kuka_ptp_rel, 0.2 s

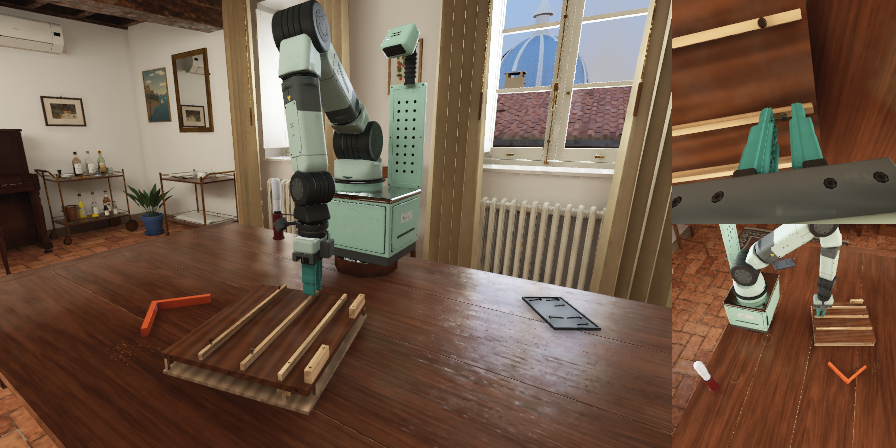R joints -5 46 12 129 -60 12 -30, 343 61 72, 1 -3 -100, -97 -23 0, 17. Camera 928 534 406, -80 -55 -24, -57 82 -1

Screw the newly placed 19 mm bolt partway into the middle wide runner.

PTP_REL {A1 1.06, A2 0.30, A3 0.43, A4 0.00, A5 0.03, A6 -0.77, A7 -0.72}
